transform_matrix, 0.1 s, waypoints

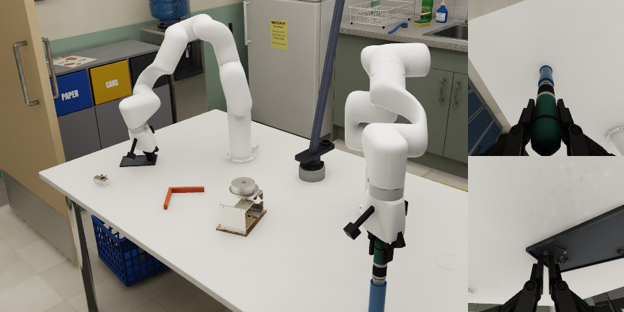R 343 -573 35, -33 -9 -94, 27 -96 0, 7. L 496 609 208, 0 0 -100, -26 -97 0, 33. Camera 1446 1161 953, -61 -67 -42, -73 69 -5
right matrix: 0.904 0.275 -0.328 0.343 0.258 -0.962 -0.094 -0.573 -0.342 0.001 -0.940 0.035; gripper: 0.007
left matrix: 0.966 -0.259 0.000 0.496 -0.259 -0.966 0.001 0.609 0.000 -0.001 -1.000 0.208; gripper: 0.033

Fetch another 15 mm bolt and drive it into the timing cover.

right matrix: 0.904 0.278 -0.325 0.341 0.263 -0.961 -0.089 -0.572 -0.337 -0.005 -0.942 0.033; gripper: 0.009
left matrix: 0.966 -0.258 0.002 0.497 -0.258 -0.966 -0.004 0.610 0.004 0.003 -1.000 0.207; gripper: 0.000
